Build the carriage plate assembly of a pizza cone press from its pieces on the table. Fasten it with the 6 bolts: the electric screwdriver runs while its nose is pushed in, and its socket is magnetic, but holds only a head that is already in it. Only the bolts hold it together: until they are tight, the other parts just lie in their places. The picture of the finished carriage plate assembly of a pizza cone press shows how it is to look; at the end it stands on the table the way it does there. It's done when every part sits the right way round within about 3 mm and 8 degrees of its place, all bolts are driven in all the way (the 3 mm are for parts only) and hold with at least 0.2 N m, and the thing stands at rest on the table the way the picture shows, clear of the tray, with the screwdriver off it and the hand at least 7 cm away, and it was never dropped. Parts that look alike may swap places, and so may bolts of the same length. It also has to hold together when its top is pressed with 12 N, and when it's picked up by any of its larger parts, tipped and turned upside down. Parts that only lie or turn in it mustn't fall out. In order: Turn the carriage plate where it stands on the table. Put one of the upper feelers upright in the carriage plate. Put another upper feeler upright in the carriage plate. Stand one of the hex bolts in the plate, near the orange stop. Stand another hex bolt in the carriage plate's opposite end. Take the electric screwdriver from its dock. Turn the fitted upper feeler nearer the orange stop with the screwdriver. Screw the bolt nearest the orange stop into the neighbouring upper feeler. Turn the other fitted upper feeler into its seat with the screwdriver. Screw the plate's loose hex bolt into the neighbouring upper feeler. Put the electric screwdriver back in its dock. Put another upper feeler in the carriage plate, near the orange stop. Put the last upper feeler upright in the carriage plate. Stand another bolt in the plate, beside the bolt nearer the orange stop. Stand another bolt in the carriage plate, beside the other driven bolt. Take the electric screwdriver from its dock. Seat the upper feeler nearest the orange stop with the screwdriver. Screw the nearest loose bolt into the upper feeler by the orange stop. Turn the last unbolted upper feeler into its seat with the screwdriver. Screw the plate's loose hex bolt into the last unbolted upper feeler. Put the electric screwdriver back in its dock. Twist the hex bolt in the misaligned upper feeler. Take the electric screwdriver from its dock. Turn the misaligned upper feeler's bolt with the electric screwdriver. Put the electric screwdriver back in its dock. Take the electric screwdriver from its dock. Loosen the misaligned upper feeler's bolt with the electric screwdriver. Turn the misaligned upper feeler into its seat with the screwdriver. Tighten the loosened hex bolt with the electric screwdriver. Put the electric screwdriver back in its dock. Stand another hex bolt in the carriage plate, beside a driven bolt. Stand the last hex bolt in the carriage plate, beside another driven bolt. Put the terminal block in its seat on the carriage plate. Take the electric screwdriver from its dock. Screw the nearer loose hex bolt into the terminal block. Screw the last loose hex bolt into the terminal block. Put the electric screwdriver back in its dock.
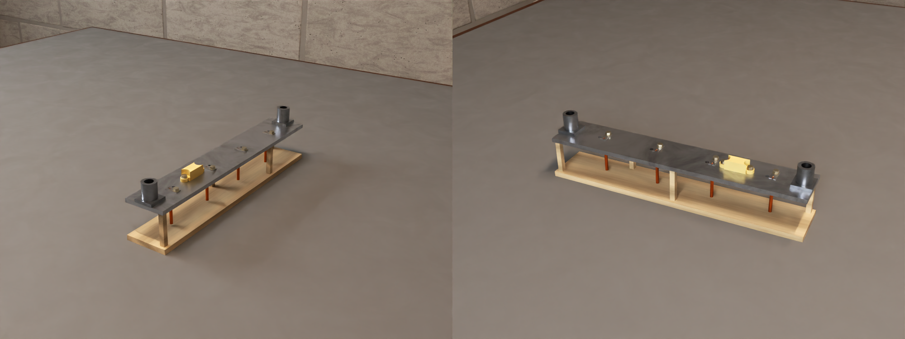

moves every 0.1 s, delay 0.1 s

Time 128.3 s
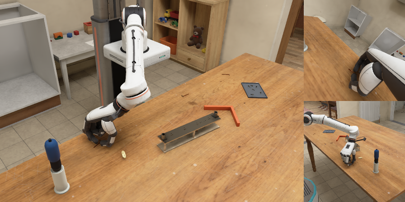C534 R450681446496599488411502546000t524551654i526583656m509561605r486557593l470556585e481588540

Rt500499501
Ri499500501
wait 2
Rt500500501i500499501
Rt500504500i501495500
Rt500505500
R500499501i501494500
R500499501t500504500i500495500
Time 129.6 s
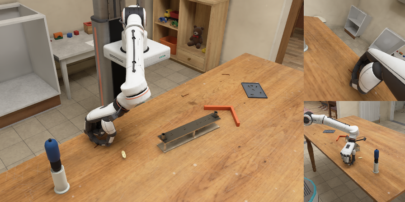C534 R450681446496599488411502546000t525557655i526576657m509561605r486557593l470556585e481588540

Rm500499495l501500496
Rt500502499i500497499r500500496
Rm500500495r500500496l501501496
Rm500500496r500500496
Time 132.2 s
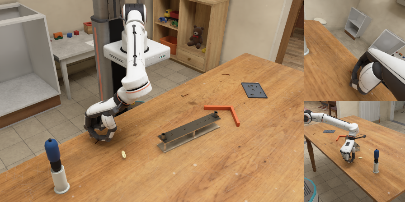C534 R450675446495599488411501546000t524557654i527574656m510563594r486559584l469558576e481584541

R503491502499501498500
R512490503498503494500
R519491505497505491500
R523493506496508488500
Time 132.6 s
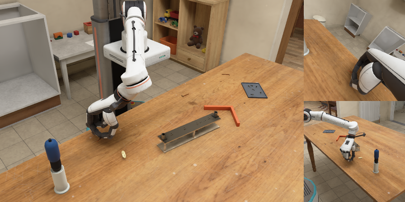C534 R454672447501599485413508548000t524557654i527574656m510563594r486559584l469558576e481581542

R523494505495509486500
R522496505496510485500
R522496504496510485500
R523495504496510485500
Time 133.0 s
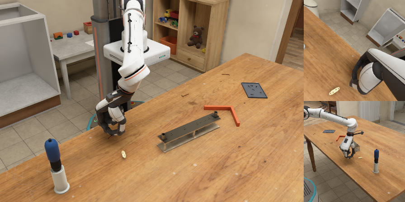C534 R465671448517596477424528559000t524557654i527574656m510563594r486559584l469558576e480575545

R524494504497511485500
R523494504497511485500
R523495504498511485500
R522494504498511485500
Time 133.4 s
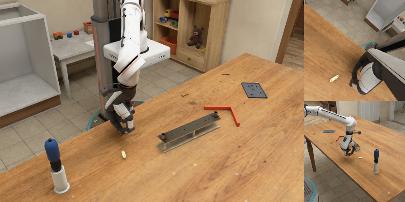C534 R477669449533589468443545568000t525557654i527574656m510563594r486559584l469558576e478570547

R522494503498511485500
R522494504499512485500
R521494505500512486500
R520495505500512486500
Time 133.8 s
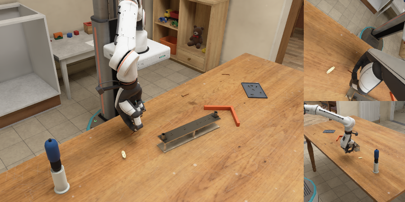C534 R488667449544580459467556576000t525557654i527574656m510563594r486559584l469558576e477566549

R520494504500512486500
R520494503501512486500
R520494503502512486500
R520494503502512486500
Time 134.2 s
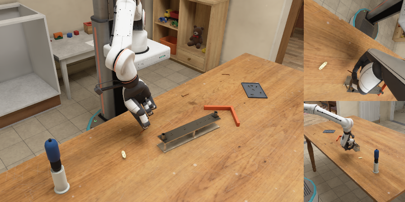C534 R498664450550571451494559580000t525557654i527574656m510563594r486559584l469558576e475563551

R519494503502512487500
R519495503503513487500
R520495503503513487500
R520496504503513487500
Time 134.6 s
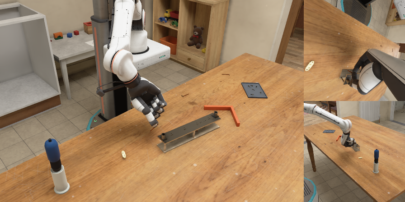C534 R508662450552564444521555581000t525557654i527574656m510563594r486559584l469558576e474561553

R520495504504513487500
R519495504504512487500
R519495503505512487500
R519496502505512488500
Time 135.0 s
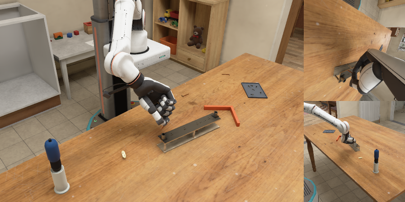C534 R517660450552558437546543578000t525557654i527574656m510563594r486559584l469558576e474559554

R518496502505512488500
R519495503506512488500
R518494502506512489500
R518495502506512489500
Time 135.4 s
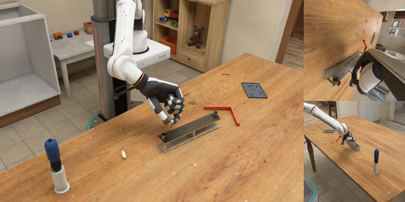C534 R525658450549556433564529571000t525557654i527574656m510563594r486559584l469558576e475558555

R517496502507512488500
R517497502507512488500t501503498
R517498502506511490500
R517500504505509492500
